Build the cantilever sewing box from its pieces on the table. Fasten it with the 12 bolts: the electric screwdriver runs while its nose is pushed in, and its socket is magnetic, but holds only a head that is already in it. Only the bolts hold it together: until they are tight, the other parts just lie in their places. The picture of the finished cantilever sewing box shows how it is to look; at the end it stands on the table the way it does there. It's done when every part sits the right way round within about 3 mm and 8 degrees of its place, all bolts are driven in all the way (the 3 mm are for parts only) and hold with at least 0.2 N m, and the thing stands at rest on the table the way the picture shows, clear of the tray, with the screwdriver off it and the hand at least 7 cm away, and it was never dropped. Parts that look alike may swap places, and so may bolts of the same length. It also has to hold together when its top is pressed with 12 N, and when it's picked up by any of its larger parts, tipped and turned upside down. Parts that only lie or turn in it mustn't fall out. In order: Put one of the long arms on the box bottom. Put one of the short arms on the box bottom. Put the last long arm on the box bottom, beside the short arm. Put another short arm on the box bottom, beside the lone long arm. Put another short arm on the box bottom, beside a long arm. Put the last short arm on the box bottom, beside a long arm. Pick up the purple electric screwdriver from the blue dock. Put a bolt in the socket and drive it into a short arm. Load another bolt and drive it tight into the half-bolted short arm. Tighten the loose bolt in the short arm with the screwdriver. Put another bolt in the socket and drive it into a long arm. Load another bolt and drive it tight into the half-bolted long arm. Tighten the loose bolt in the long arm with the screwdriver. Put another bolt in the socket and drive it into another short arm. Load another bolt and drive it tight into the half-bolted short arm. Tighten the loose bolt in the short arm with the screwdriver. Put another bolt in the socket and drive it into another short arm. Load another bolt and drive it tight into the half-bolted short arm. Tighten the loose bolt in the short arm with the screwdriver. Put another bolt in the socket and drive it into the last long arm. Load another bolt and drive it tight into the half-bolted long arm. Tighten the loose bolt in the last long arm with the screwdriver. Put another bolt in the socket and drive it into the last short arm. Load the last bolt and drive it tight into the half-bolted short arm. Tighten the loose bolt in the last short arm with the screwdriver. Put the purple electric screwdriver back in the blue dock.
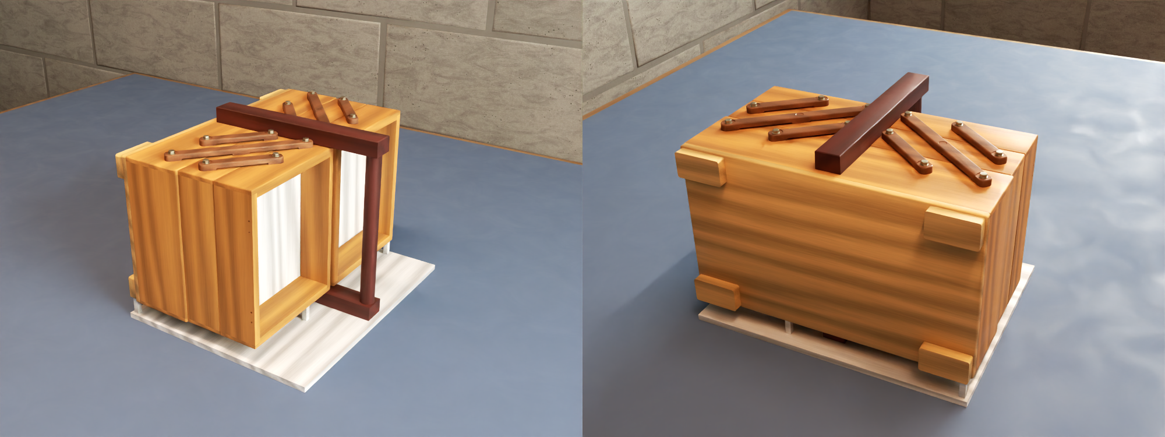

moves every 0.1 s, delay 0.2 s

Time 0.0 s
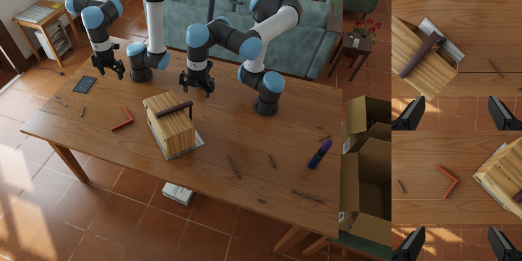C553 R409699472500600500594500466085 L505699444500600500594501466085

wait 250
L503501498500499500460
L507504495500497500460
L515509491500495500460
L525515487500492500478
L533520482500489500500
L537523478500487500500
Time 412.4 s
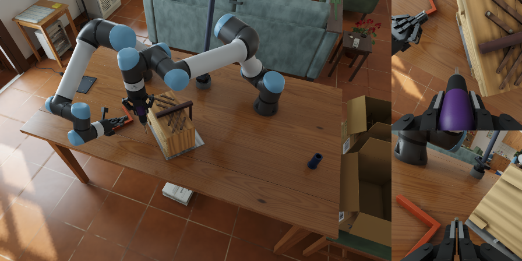C553 R411769468560536571579463452002 L445716434500600500598500518035

R527495470513514500500
R528495469513515500500
R526496470512515500500
R526497470512515500500
R526497471511514500500
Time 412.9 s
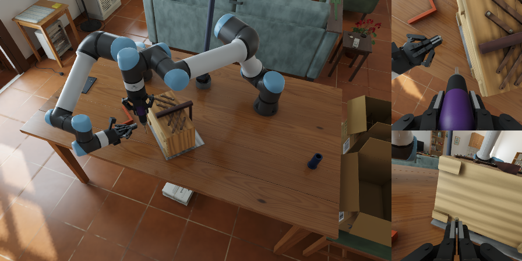C553 R427766452576521561565479427002 L445716434500600500598500518035

R522497474510512500500
R517497479508510500500
R513499483506509500500
R508500488504506500500
R504501493503504500500
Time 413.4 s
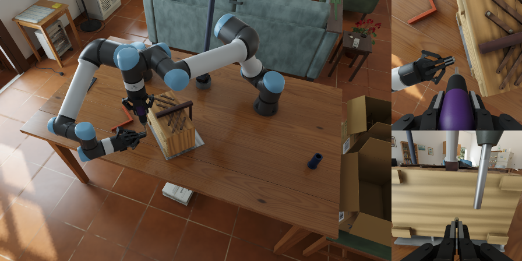C553 R440764438587512547548496412002 L445716434500600500598500518035

R502500497
hold
hold
hold
hold
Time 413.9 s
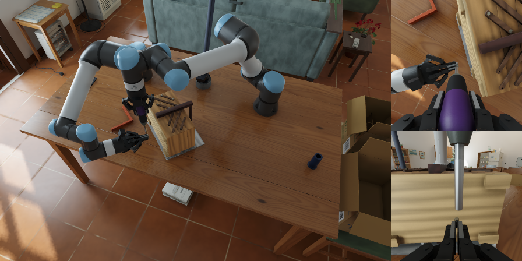C553 R443764434590510542542501409002 L445716434500600500598500518035

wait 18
L500502501
L501508503
L501510503
L500507501
L500504500
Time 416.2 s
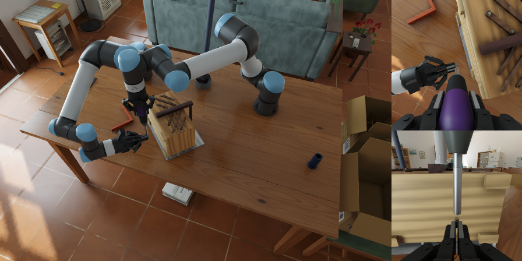C553 R442764434590510542542500409002 L445719435500600500598500518035

L500504500
L500503500
L500503500
R500498500 L500504500
hold
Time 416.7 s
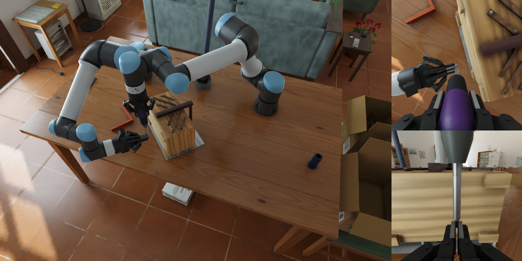C553 R442764434590511542542500409002 L445721435500600500598500518035

L500503500
L500504500
hold
hold
hold
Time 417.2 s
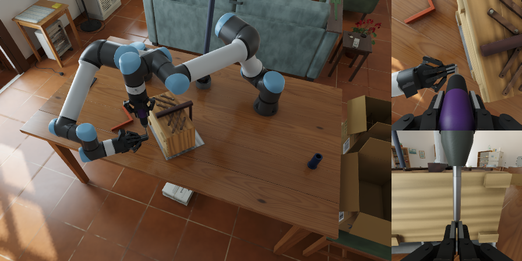C553 R442764434590511542542500409002 L445722435500600500598500518035

hold
L500502500
L500500500
L500499500
L500499500
hold
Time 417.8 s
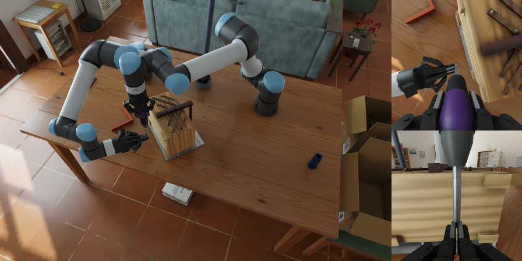C553 R442764434590511542542500409001 L445721435500600500598500518035

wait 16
R500499500500500499500
hold
R500500500500500500514
R500500500500500500506
hold
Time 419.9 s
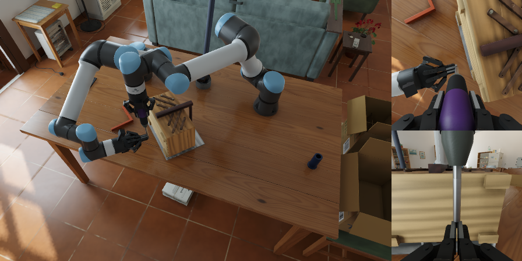C553 R442764434590510542542500409001 L445721435500600500598500518035

hold
R498500500 L500497500
R496499500 L500495500
R490499502500500501500 L500490500
R481498505499501503500 L499485500
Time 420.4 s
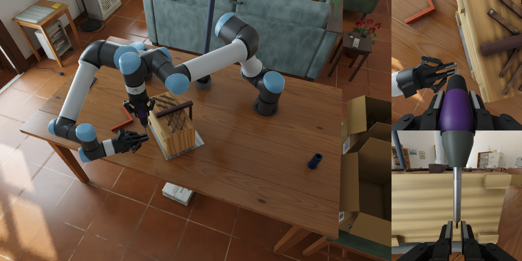C553 R442764434590510542542500409012 L445721435500600500598500518035

R473498512499502505500 L500477500
R467498521499502508500 L502467500
R463499529498503510500 L507461501
R462500536498503511500 L514461503
R464500540498503512500 L524466504
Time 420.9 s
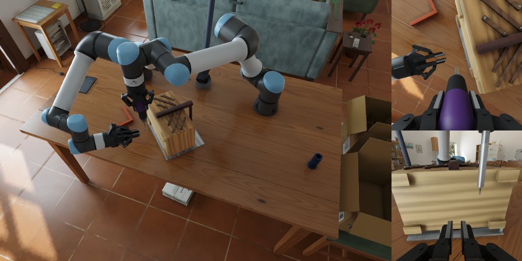C553 R428763442590519539539502408012 L445709435500600500598500518035

R468499540498503512500 L535476504
R469499540498503512500 L541487506
R470500539498502512500 L540494507
R470501539498502512500 L534500506
R469502540498502513500 L525502504
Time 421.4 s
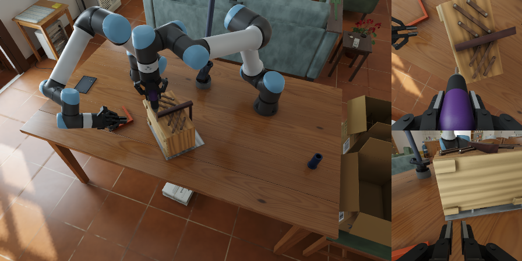C553 R410763463587538531531507405012 L462696438499600500598501518035

R470502540498502513500 L515504503
R470502539498502512500 L507503502
R468502539498503512500 L503501502
R467502538499503512500
R467502538499502512500
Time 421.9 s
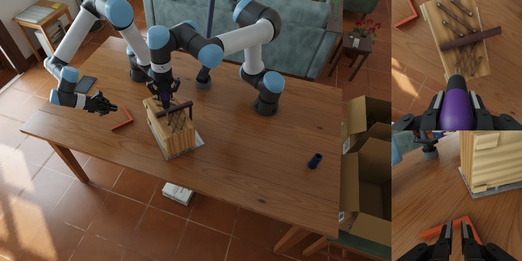C553 R393764485579557524524509403012 L472698440500600500598500518035

R467501539498502512500
R467500540498502512500 L500499500
R466500541499502512500
R466500541499502512500
R468500539499502512500
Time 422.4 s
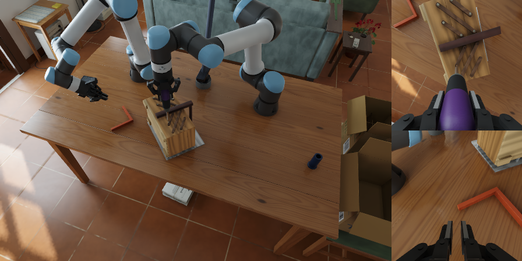C553 R375765507566573517515510402012 L472698440500600500598500518035

R468500538499503512500
R467500537499503512500
R467501538499502512500
R468502538499502512500
R468502538499502512500
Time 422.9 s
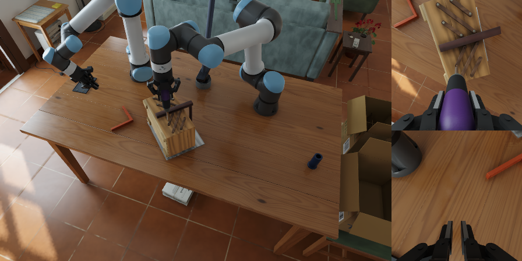C553 R357765529550586511506509401012 L472698440500600500598500518035

R469501539499503512500
R469501539499503511500
R467502541499502512500
R467502540499502512500
R466501539499503512500
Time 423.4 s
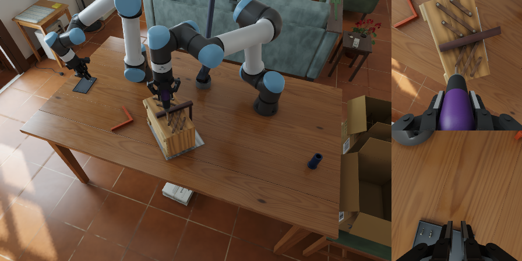C553 R340767551532595505499506400012 L472698440500600500598500518035

R467504538499503512500
R469509535499503512500
R475517527499503511500
R482525520499503510500
R490527511500502509500
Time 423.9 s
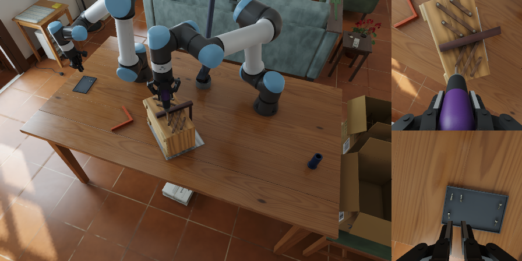C553 R322770571512599501491502400012 L472698440500600500598500518035

R495526504500501507500
R498521500
R500514500500500502500
R500506500
R500502500
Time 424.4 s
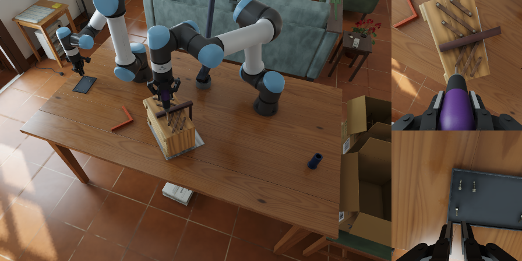C553 R319783576501600500488500401012 L472698440500600500598500518035

hold
hold
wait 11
L500501500
L499502501
L499503501
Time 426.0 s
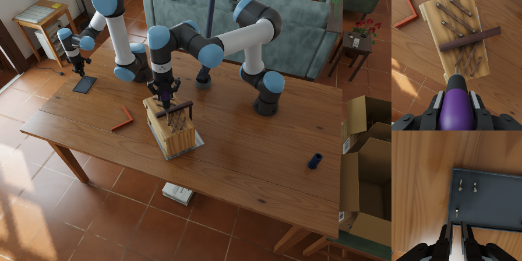C553 R319784576500600500488500401012 L472698440500600500598500518035

L500504501
L501505500
L500504500
L500503500
L500502500
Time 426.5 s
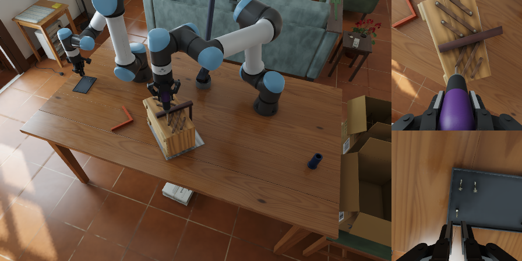C553 R319784576500600500488500401012 L472701440500600500598500518035

L500502500
L500503500
L500503500
L500503500
L500499500
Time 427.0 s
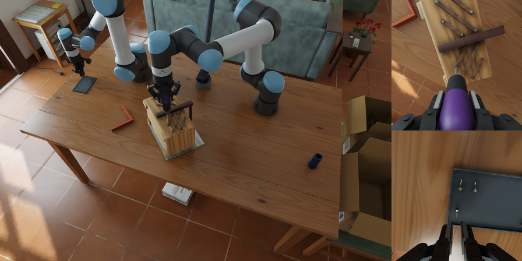C553 R319784576500600500488500401012 L472703440500600500598500518035

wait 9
L500498500
hold
L500498501
L500499501
L500500501
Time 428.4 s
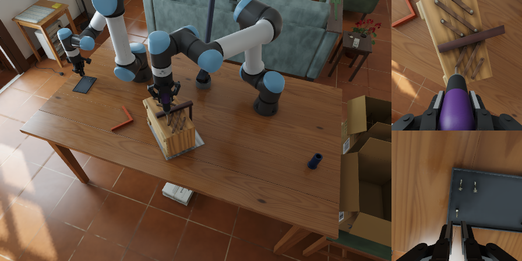C553 R319784576500600500488500401012 L472703440500600500598500518035

L500501500
L500502500
L500502500
L500499500
hold
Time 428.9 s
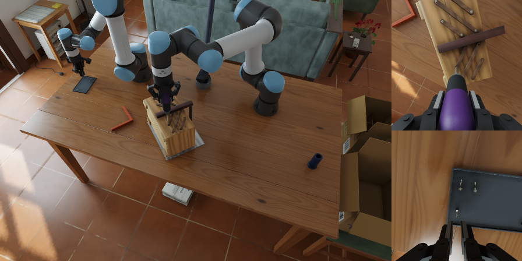C553 R319784576500600500488500401012 L472704440500600500598500518035

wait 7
L500501500
L500502500
L500504500
L500505500
hold
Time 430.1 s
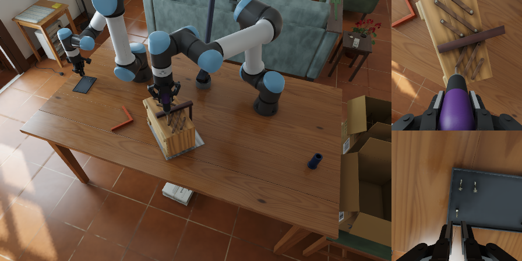C553 R319784576500600500488500401012 L472704440500600500598500518035

hold
hold
hold
hold
hold
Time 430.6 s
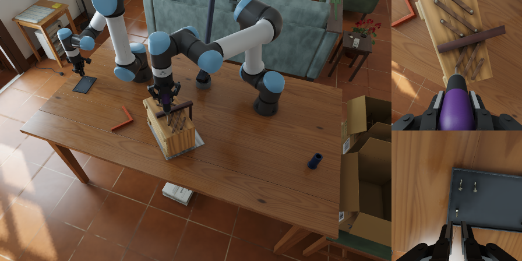C553 R319784576500600500488500401012 L472704440500600500598500518035

hold
hold
hold
hold
hold
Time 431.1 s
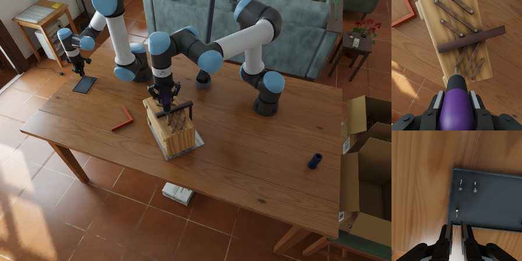C553 R319784576500600500488500401012 L472704440500600500598500518035

hold
hold
hold
hold
L500503500
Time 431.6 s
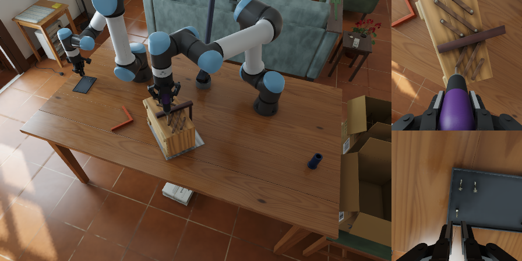C553 R319784576500600500488500401012 L472704440500600500598500518035

hold
L500504500
hold
hold
hold
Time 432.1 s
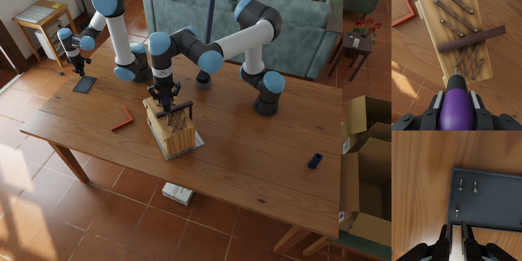C553 R319784576500600500488500401012 L472705440500600500598500518035

hold
hold
hold
hold
hold
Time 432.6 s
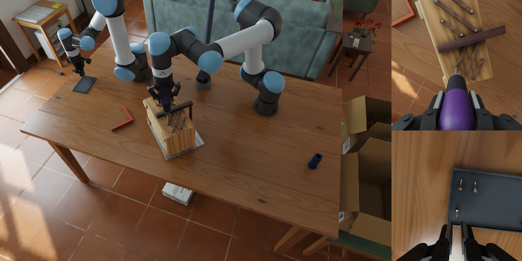C553 R319784576500600500488500401012 L472705440500600500598500518035

hold
hold
hold
hold
hold
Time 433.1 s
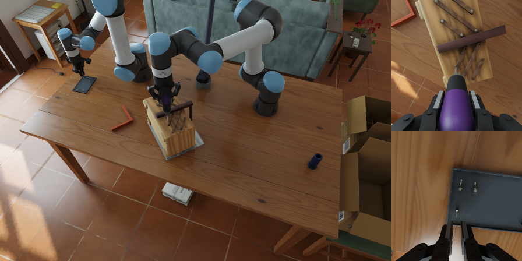C553 R319784576500600500488500401012 L472705440500600500598500518035

R501501500
R502502500
R503502499
R503502499
R503503499500501500500
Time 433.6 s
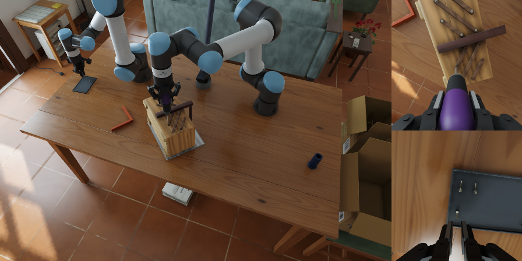C553 R319784576500600500488500401012 L472705440500600500598500518035

R504504500
R504504500
R502504499
R501504499
R500505500
